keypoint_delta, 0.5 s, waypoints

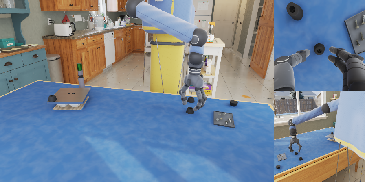R 299 471 963, 0 100 0, 63 0 -77, 59, tips 0 -42 176, 15 41 178, -15 40 178. Base. Camera 522, 0 38 93, 100 0 0

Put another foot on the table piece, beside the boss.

R501525501502501496495501504t500503500i500497500m500498500 B500501500
